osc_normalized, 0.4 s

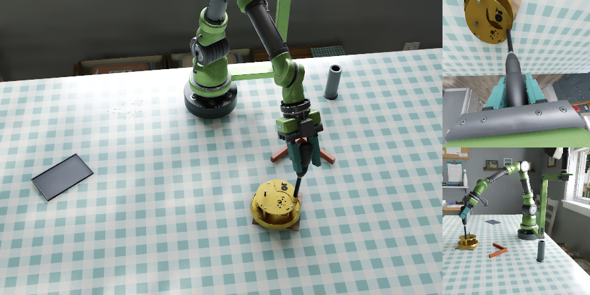R 461 188 978, 56 16 -82, -28 96 0, 39. Camera 1229 -98 1974, -64 7 -76, 11 99 0

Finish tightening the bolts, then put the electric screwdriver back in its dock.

[0.000, 0.000, 0.000, 0.000, 0.000, 0.000, 0.38]
